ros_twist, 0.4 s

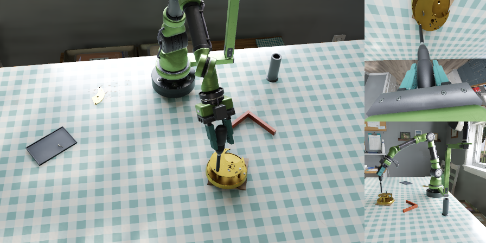R 484 94 988, 55 16 -82, -28 96 0, 39. Camera 1229 -98 1974, -64 7 -76, 11 99 0

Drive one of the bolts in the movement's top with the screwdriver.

twist: {linear: {x: -0.001, y: 0.001, z: -0.010}, angular: {x: 0.00, y: 0.00, z: 0.00}}
gripper: {position: 0.029}
